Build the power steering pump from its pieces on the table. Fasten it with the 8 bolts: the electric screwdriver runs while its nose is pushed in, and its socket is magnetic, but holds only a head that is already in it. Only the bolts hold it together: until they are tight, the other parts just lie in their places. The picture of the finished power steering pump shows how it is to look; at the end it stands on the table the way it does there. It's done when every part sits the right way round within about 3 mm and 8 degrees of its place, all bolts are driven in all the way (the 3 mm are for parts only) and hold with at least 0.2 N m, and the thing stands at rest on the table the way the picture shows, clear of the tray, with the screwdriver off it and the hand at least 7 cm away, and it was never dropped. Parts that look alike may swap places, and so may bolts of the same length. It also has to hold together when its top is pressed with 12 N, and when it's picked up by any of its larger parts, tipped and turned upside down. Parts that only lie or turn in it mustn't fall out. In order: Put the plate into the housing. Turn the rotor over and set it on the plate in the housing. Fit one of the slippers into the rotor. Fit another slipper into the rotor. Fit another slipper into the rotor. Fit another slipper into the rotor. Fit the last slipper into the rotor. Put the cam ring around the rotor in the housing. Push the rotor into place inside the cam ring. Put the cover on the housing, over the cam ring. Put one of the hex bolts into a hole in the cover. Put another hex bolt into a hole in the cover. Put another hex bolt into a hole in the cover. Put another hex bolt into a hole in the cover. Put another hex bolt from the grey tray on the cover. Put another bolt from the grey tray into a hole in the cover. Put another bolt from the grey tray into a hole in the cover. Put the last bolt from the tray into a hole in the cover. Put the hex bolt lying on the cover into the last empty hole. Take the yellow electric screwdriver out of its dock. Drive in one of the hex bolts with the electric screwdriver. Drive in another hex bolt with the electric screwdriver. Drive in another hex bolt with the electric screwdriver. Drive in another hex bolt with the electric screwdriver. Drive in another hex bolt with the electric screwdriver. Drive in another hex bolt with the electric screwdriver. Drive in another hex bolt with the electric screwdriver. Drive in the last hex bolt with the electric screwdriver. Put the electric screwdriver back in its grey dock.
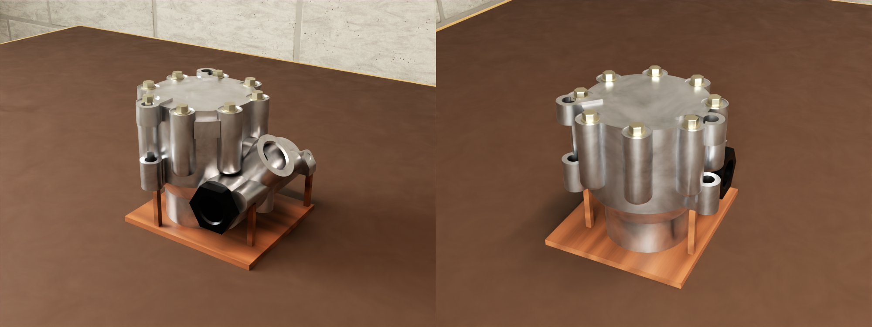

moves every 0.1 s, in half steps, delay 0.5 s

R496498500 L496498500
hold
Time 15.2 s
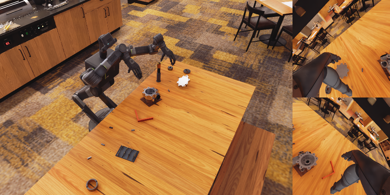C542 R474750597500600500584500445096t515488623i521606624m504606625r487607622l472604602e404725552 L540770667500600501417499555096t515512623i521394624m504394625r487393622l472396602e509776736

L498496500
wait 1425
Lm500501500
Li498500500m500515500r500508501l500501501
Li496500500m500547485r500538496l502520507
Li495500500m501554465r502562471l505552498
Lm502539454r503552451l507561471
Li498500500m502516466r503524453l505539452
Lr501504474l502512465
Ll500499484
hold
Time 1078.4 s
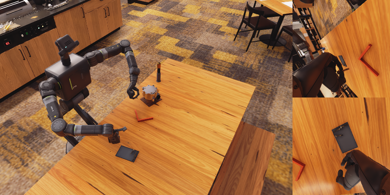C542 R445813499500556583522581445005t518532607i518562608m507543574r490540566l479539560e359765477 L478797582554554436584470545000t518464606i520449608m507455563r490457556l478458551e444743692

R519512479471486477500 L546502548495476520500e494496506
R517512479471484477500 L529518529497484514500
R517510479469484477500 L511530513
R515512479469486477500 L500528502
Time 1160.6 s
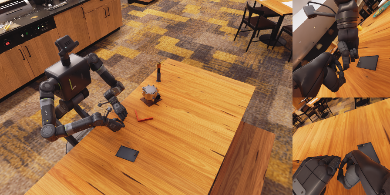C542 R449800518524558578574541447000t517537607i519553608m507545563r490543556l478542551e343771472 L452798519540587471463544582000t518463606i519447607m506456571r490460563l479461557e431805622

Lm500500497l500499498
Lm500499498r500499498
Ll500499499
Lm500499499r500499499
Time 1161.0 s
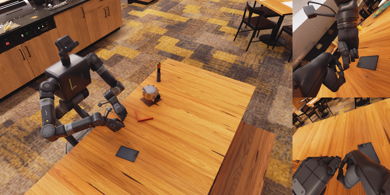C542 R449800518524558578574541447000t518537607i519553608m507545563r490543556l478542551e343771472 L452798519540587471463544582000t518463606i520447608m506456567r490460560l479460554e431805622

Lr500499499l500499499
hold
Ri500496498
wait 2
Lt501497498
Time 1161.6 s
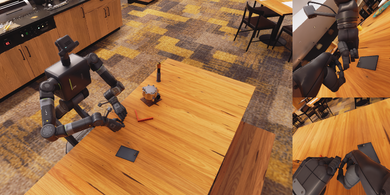C542 R449800518524558578574541447000t518537607i519553608m507545563r490543556l478542551e343771472 L452798519540587471463544582000t518463606i520447608m506455563r490458556l478458551e431805622

hold
hold
hold
hold
hold
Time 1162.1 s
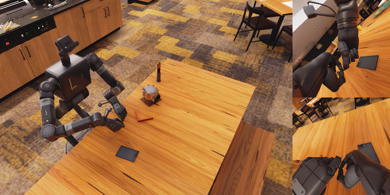C542 R449800518524558578574541447000t518537607i519553608m507545563r490543556l478542551e343771472 L452798519540587471463544582000t518463606i520447608m506455563r490458556l478458551e431805622

hold
hold
hold
hold
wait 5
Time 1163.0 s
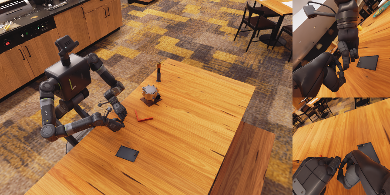C542 R449800518524558578574541447000t518537607i519553608m507545563r490543556l478542551e343771472 L452798519540587471463544582000t518463606i520447608m506455563r490458556l478458551e431805622

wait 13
Rt500503498i500498499
Rt500501500i500499500
Rt500499500i500501500
Rt500498500i500502500
Rt500497500i500503500
Rt500494500i499508500m500499504r500498502l500499501
Rt500494500i499509500m500500506r500498506l500498505
Rt500497500m500500506r500500505l500499504
Rm500500506r500500503l501498504
Rm500499505r500500502l501499504
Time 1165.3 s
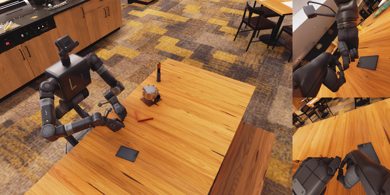C542 R449799518524558578574541447000t518536607i519554608m507545563r490543556l478542551e343771472 L452798519540587471463544582000t518463606i520447608m506455563r490458556l478458551e431805622

Rr500500502l501499504
Rr500500502
R498498502r500500502
R496494500m500500501r500500502
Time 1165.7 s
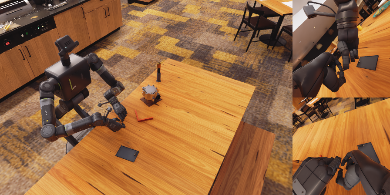C542 R449799518524558578574541447008t518530607i518563608m507544569r490541561l478540555e343771472 L452798519540587471463544582000t518463606i520447608m506455563r490458556l478458551e431805622

R494490494
R493484484r500499501
R489478471r500499501 L498494504e510494502
R486468459e481476487 L494486506
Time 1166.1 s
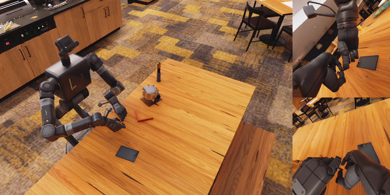C542 R449799518524558578574541447008t518531607i518564608m507543573r490541564l479539559e343771472 L452798519540587471463544582000t518463606i520447608m506455563r490458556l478458551e431805622

R490472457496498500500t500501499i500499499 L497476514e522482505
R506490462488496497500t500503498i500497498m500500499r500500499l500501499 L511470531506498496500
R521514469480492497500t500505498i500495498m500500497r500500497l501500497 L528464549510496492500
R533528470472490497500l501500497 L541456564515496489500
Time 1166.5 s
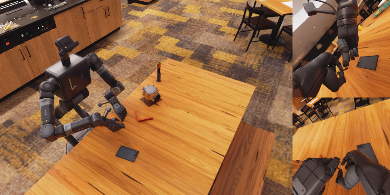C542 R448797515524558578574541447008t518531607i518564608m507543574r490540566l479539559e341770471 L452798519540587471463544582000t518463606i520447608m506455563r490458556l478458551e432805622

R536534464466488496500m500500497r500500497l501500497 L549452576519494487500
R538538460464488496500t500502500i500498500m500500497r500500497l500500497 L550458584521492485500
R540540460464486494500t500497502i500502502m500500502r500500502l499500503 L550468590521492487500
R542542462462486494500m500500502r500500502l499501504 L548482596521490489500
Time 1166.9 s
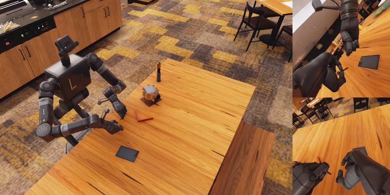C542 R448795507523562575576536446004t518533605i518561606m507543573r490540565l479539558e341767470 L454793524543587474464543583000t518463606i520447608m506455563r490458556l478458551e436801625

R542542464462486494500t500497501r500500502 L550490598523490489500e527472569
R540542462462488494500m499500503r500500502l500500502 L550496596523488489500
R540542460462488494500 L550496596521488489500i500504497
R542542460462488494500m500500502 L546498598520488491500
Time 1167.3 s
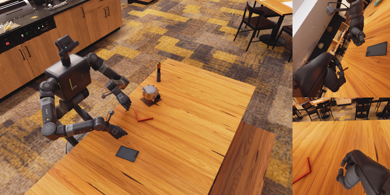C542 R456804498519577561582522447000t518536605i518559607m507543570r490540562l479539556e348767472 L464786540551585487463535586000t518463606i520447608m506455563r490458556l478458551e444795633

R542542462462486494500e543500522 L541498600520486493500t501496499
R542546462462486494500 L539498600518484495500i501504498
R540550466468488495500 L537498600518484495500
R533560480476492497500 L533500604518482495500
